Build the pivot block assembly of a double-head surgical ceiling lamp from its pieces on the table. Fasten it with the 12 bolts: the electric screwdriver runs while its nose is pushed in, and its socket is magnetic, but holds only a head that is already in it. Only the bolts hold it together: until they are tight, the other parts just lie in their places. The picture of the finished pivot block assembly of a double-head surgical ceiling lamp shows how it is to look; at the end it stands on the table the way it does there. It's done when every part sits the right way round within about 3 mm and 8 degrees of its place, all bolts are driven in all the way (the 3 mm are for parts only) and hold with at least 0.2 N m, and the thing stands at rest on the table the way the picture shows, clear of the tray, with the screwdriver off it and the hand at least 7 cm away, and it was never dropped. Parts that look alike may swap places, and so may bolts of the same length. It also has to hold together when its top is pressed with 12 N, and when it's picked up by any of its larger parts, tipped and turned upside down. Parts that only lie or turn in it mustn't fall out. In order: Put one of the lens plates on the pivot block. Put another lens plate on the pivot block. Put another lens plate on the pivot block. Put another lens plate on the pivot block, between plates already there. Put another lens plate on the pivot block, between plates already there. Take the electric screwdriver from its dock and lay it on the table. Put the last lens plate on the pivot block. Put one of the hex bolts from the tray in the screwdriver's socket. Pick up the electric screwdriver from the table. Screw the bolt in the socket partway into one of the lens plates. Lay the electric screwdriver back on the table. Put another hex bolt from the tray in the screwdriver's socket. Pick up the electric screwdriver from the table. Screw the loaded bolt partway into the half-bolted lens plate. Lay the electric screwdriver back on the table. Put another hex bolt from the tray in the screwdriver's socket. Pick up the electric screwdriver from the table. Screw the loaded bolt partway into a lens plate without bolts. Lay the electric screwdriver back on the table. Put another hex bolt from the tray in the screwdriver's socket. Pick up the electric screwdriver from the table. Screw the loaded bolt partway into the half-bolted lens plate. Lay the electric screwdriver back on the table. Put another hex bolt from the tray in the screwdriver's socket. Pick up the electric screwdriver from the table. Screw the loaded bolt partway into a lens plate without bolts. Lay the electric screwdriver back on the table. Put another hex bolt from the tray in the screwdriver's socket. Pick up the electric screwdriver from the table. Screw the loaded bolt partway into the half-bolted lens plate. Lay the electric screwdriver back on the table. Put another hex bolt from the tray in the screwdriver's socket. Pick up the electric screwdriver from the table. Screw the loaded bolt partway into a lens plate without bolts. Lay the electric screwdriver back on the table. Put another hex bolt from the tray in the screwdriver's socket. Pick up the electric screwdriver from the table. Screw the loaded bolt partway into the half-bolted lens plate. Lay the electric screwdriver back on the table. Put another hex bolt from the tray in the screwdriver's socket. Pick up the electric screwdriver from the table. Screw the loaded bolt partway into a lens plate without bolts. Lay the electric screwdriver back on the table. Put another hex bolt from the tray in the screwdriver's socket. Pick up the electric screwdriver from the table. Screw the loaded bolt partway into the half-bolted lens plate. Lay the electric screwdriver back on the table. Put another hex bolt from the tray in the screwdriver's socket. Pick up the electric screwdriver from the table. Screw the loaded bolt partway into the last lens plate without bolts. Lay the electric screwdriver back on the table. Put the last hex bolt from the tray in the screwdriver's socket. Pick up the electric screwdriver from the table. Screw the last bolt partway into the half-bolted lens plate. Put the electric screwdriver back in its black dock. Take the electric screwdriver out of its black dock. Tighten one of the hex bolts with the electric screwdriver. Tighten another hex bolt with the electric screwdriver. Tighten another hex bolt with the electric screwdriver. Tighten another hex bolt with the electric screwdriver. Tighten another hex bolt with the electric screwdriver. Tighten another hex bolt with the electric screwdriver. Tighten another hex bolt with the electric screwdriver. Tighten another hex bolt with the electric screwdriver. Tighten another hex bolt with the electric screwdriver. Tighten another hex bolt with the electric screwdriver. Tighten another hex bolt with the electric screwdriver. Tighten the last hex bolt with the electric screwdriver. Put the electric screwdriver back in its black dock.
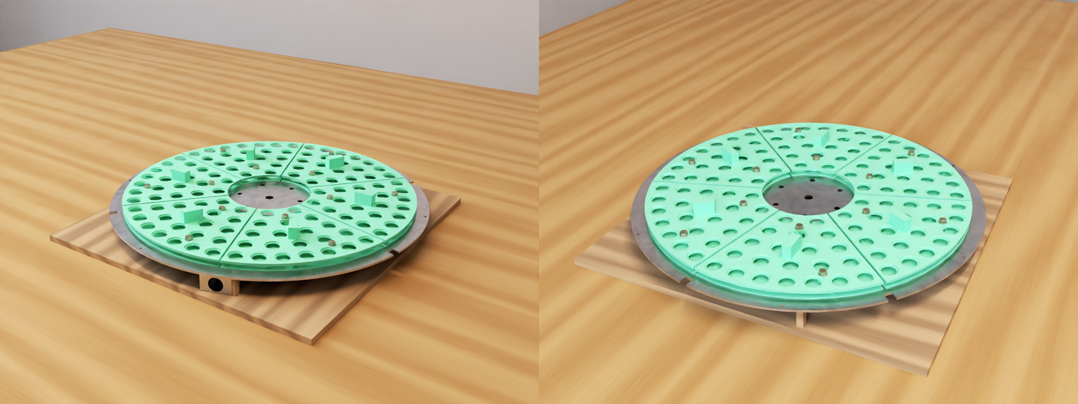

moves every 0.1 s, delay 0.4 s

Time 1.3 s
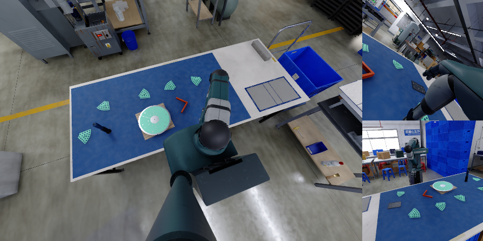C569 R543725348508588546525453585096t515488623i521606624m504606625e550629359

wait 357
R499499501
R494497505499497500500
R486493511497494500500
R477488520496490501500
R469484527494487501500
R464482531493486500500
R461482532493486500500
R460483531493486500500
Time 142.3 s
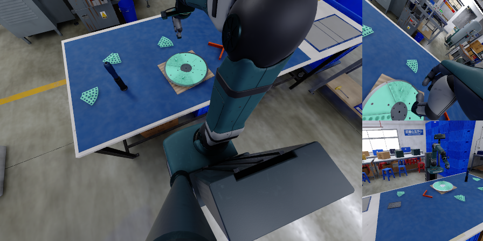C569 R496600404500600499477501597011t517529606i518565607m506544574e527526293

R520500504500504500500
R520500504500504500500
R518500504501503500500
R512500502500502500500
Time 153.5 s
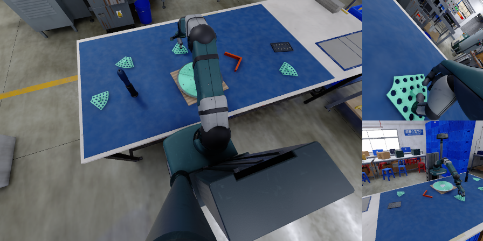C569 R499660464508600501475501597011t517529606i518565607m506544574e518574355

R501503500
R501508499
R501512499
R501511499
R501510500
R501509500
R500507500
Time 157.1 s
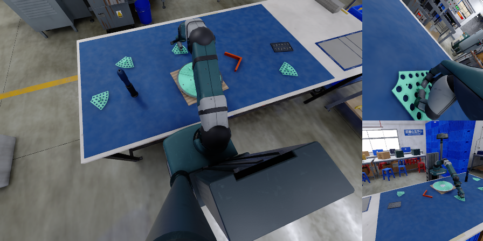C569 R499667464508600502475500597000t517537606i519556607m506544563e518577356

hold
hold
hold
Rt500504498
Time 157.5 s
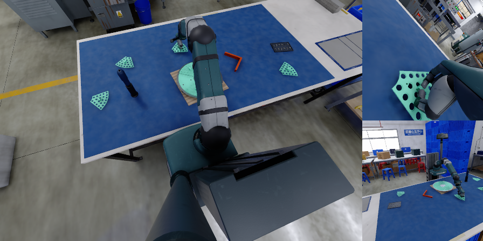C569 R499663464508600502475500597000t518537606i519555607m506545563e518575355

hold
hold
hold
hold
hold
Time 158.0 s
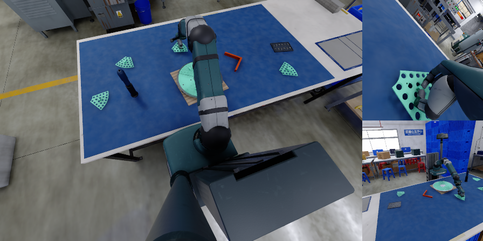C569 R499663463508600501475501597000t518536606i519555607m506545563e518575355

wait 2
R500497500
R500488500
R503477498
R511466492501501500500
R520463484500502500500
R531472474500503499500
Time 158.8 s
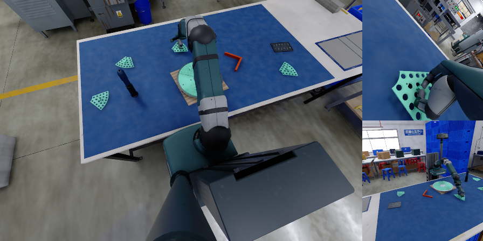C569 R499662463508600501475501597000t518536606i519555607m506545563e518574355

R539484467500504499500
R543490463500505499500
R543491462499505499500
R542492460499505499500t500505498i501494497
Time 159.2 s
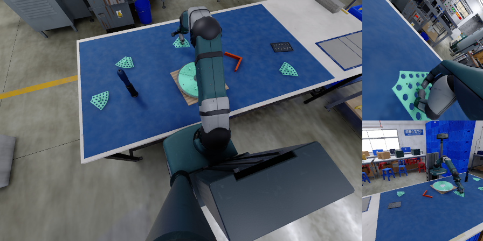C569 R503650460508600502476500597000t518536606i519555607m506545563e521565350

R542493458499505498500
R541495457499505498500
R539498456499506499500i501495497
R538502454499506499500t501504498
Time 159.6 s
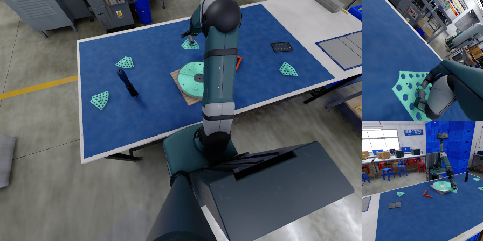C569 R519644445509600502483499598000t518536606i519555607m506545563e527549339

R537505453499505498500t501504499
R534507452499505498500
R530509454500506499500
R525511459500505499500i501496498
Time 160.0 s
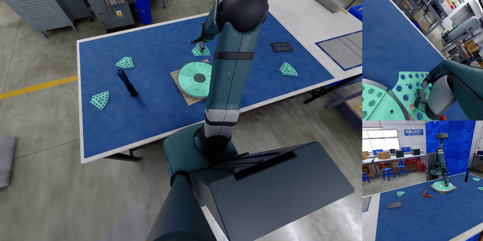C569 R535642427511599502490499600000t518536606i519555608m506545563e532539325

R521513466499504499500t500503499
R516515475499503499500
R512516483499502499500
R507518491i500497498
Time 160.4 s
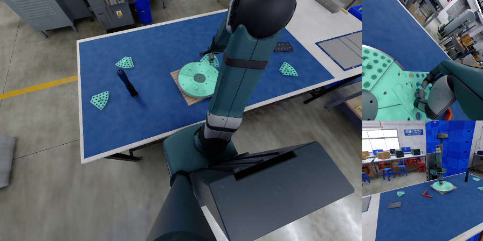C569 R548644408513599501499499600000t518536606i519555607m506545563e536532314

R504519495t500502499m500500501
R502518498
R500513499m500500502
R500507499
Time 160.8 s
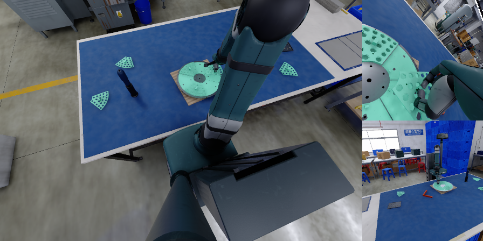C569 R555650396515599500503500600000t518536606i519555608m506545563e537531311

Rt500503499i501496498
hold
hold
Rm500500499
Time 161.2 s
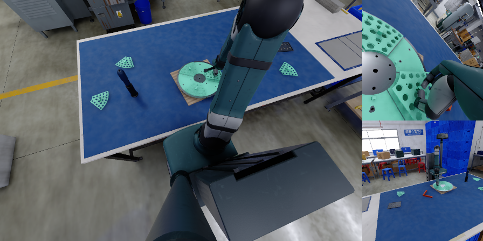C569 R555657395515599499503500600000t518536606i519555608m506545564e539533316

hold
hold
Rm500500501
Ri500497498
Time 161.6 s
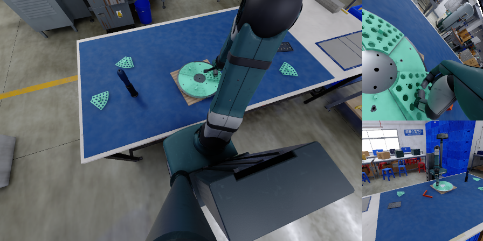C569 R556658395515599499503500600000t518536606i519555608m506545565e539534316

hold
R500500500500501501500
R500501500501503502500m500500501
R501502500501503502500
R501502500501503502500
R500502500501503502500
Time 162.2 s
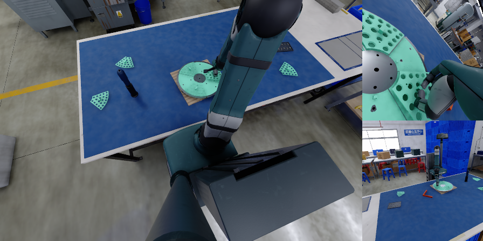C569 R556658395515599499503500600000t518536606i519555608m506545565e539534316

R500502499501503502500
R501502500501503502500
R501502501
R500502501
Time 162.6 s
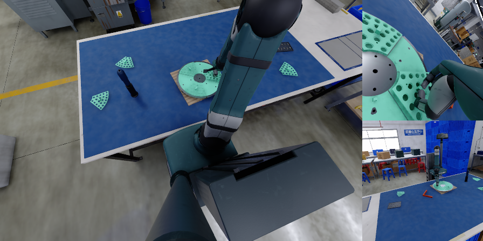C569 R556659395512599500507499600000t518536606i519555608m506544566e539534316

R499502500
R499502499
R500502499
hold
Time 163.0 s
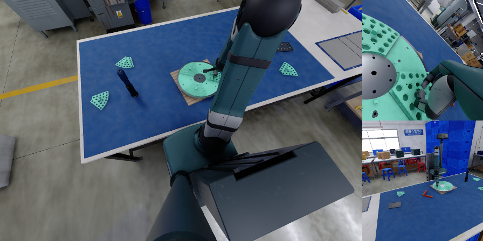C569 R556660395510600501511498599000t518536606i519555608m506544566e539534317

R500500500
Ri501496498m500500499
hold
hold
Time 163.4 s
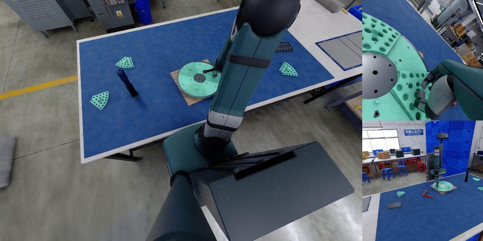C569 R555660395510600501511498599000t518536606i519555608m506544566e540535318

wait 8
R501500500500499499500
R501500499499498498500t501503499
R500500499499498498500
R499500500500498499500i500497498
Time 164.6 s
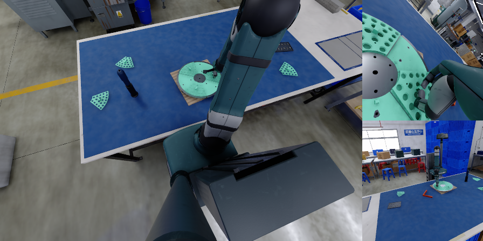C569 R555660395510600501511498599000t518536606i519555607m506544565e540535318

R499500500500499499500
Rm500500501
Rt500502499
hold
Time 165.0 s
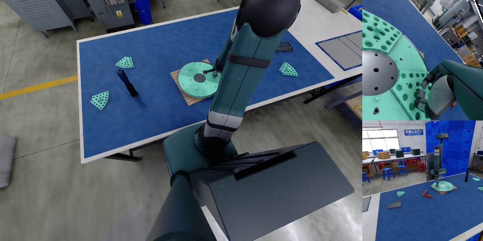C569 R556660394512599500509499600000t518536606i519555607m506544565e540535318

Ri500498499m500500501
hold
Rm500500501
Rt500503499
hold
Rm500500501
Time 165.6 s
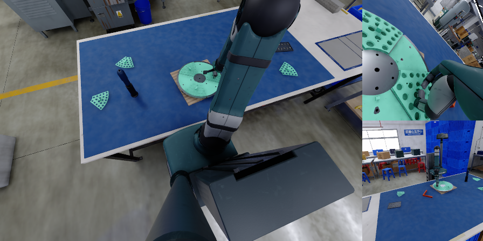C569 R556660394512599501508499600000t518536606i519555607m506544566e539535318

R500500500500499500500t500502499
R500500501500499499500
R500500501500498499500m500500501
hold
R500500500499499499500
Rm500500501
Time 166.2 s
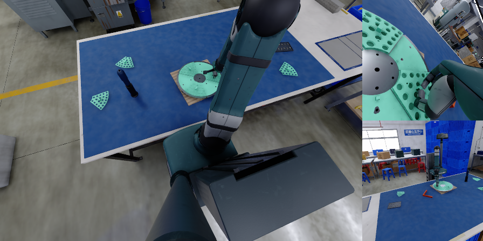C569 R556660394513599501507499600000t518536606i519555607m506544567e539535318

R500500500500500500500
hold
hold
Rm500500501
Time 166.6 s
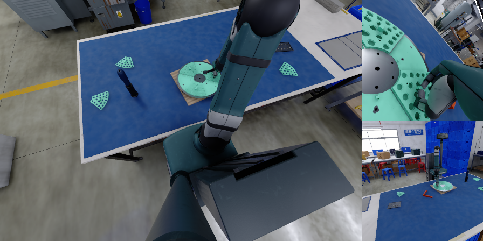C569 R556660395514599500505499600000t518536606i519555607m506544568e539535318

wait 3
Rt500501500i500499500
Rt500501500i500499500
Rt500498500i500502500
Rt500495501i499504500
Rt500495500
Rt500498500i499504500m500500502
Rm500500503
Ri500502500m500500504
hold
Rm500500502
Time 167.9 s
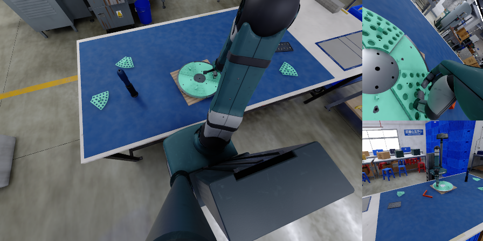C569 R556660395514599500506499600003t518533607i518558608m506544569e539535318

R500499500
R500498500
R500496500t500499500i500501500
R500492501
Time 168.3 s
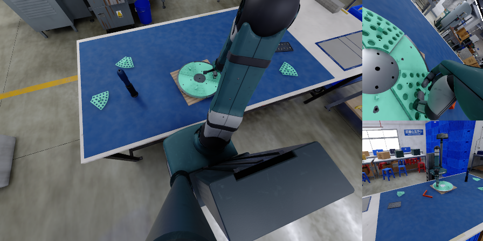C569 R556660395514599500506499600005t518533607i518561608m506544573e539535318

R500488501t500497500i499503500
R500484500t500497500
R500483500t500496500i500503500
R500484500t500498500i500502500
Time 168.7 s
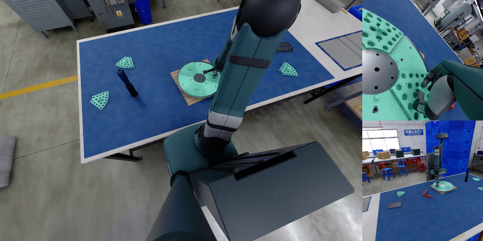C569 R556659395514599500506499600005t518532607i518561608m506544574e539534317

R500487500
hold
R500498500
hold
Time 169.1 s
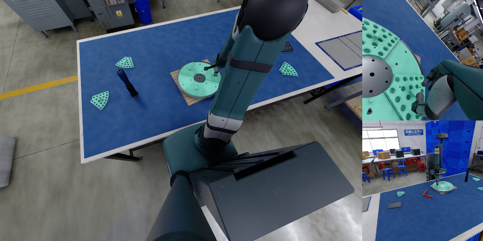C569 R556653395514599500506499600010t518529607i518564608m506544574e538532313

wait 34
R499500501t499496500i499504500
R494498505500498500500
R486496510500497500500
R473496519499494501500
R463498526499493502500
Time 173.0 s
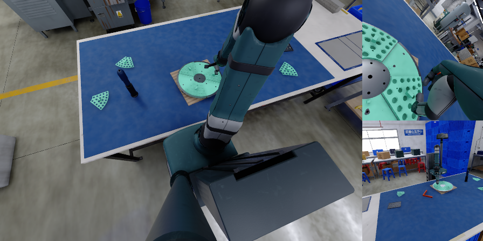C569 R556650395514599500506499600011t518529607i518565608m506544574e538531310

R456499530499492502500
R453498530500491502500
R450499528500491502500
R448500525500491502500
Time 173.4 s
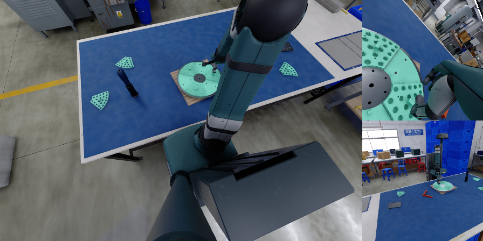C569 R550649399513599500501499600017t517525607i517569608m506544574e536531312

R446499522499492502500
R445498520499492502500
R444498518499492502500
R444499516500492502500
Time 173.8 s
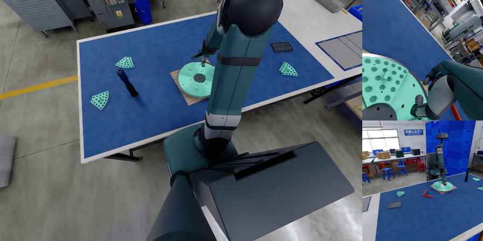C569 R532649412511599501489501599017t517525607i517569608m506544574e531535319

R443499514500492502500
R443499511499492502500
R443500509499492501500
R443500507500492501500
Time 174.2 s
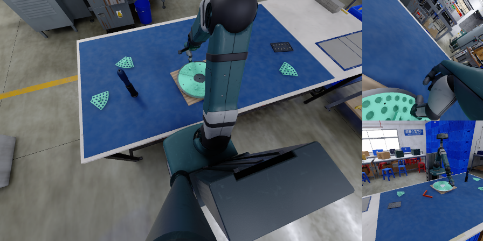C569 R510648421509600500477502597017t517525607i517569608m506544574e524539326

R443499505500493502500
R443499503499493502500
R442499500499493501500
R443500498499493501500
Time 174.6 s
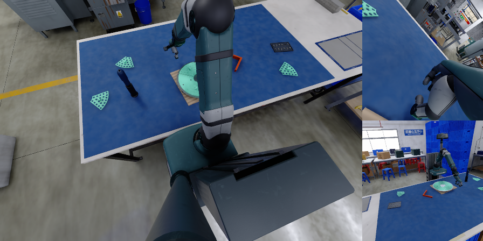C569 R487648426507600499466503594017t517525607i517569608m506544574e516544331

R443499496499493501500
R443499494499493501500
R444499491499493501500
R444499489499494501500
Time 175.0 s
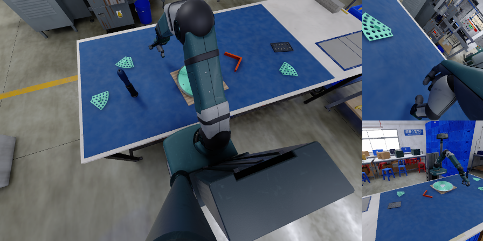C569 R464648428506600499456504590017t517525607i517569608m506544574e507549334

R446499487499494502500
R448499486500494501500
R455500488500494501500
R463503490499496501500
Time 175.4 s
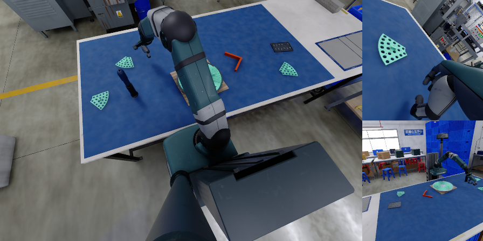C569 R440647426505600497447505584017t517525607i517569608m506544574e497556336

R476507494499498501500
R487508497
R494505498
hold
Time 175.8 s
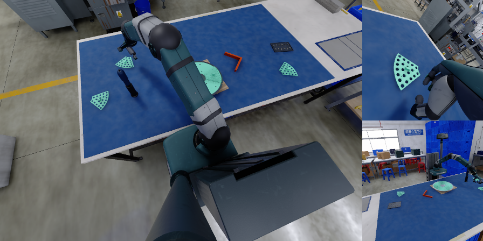C569 R420647422504600496439505579017t517525607i517569608m506544574e488563336

hold
hold
hold
hold
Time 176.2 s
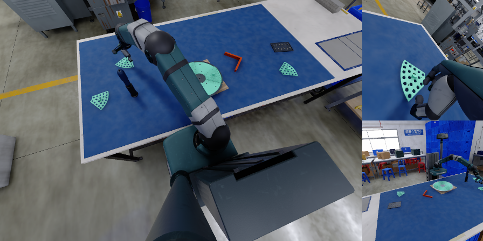C569 R412650420504600495438506578017t517525607i517569608m506544574e484567336

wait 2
Rt502503500i500503503
Rt508516501i501514510m500499498
Rt512535497i505528514m499498495
Rt512544491i509534510m499497492
Rt509538488i510526503
Rt506524489i507511500m500499495
Rt503509495i504505499m500499497
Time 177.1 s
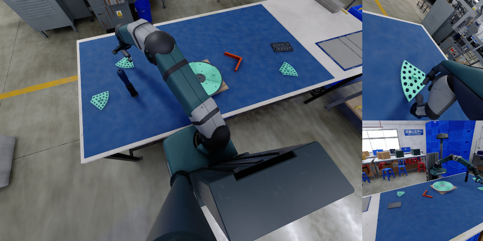C569 R412650420503600496438506578015t519528607i517573612m506544574e484567336

Rt501505496m500499499
Rt501502499m500499499
R499502502500499500500t500502499
R494508505t500501499
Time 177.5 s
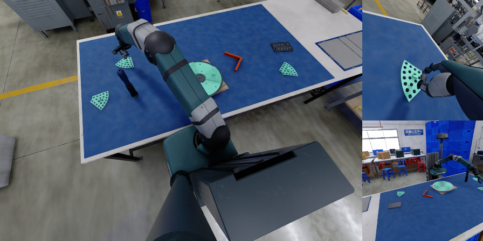C569 R412650420503600495438506578000t532573598i527608622m505541566e484567336

R491515507500499500500
R491519506
R493519504
R496517502
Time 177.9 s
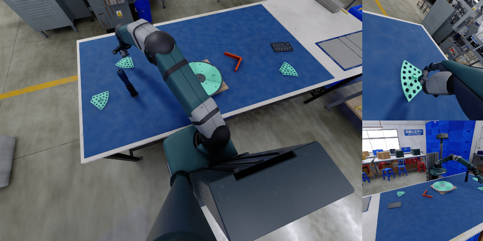C569 R412650420504600496438506578000t533578595i528610621m505540564e484568336

R499515501
R501512499
R503508497
R507503495
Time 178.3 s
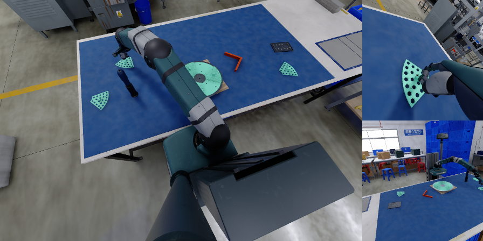C569 R409657422504600496437506577000t533578594i528610621m505540564e481575339

R510500493
R514499490500501500500
R517499488
R518500488500501500500
